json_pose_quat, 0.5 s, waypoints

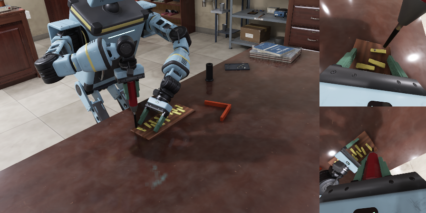R 528 -242 186, 0 -1 -100, -35 -94 1, 33. L 554 -198 27, 3 -77 -63, -100 -4 0, 89. Base. Camera 1437 -889 731, -66 58 -48, 69 72 -8
{"right": {"position": [0.528, -0.242, 0.186], "rotation": [0.003, 0.984, -0.178, -0.002], "gripper": 0.033}, "left": {"position": [0.554, -0.198, 0.027], "rotation": [0.296, 0.653, -0.625, 0.309], "gripper": 0.089}, "base": [0.000, 0.000, 0.000]}

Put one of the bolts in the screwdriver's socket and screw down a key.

{"right": {"position": [0.527, -0.243, 0.178], "rotation": [0.004, 0.984, -0.178, -0.002], "gripper": 0.000}, "left": {"position": [0.553, -0.198, 0.024], "rotation": [0.296, 0.655, -0.625, 0.305]}}
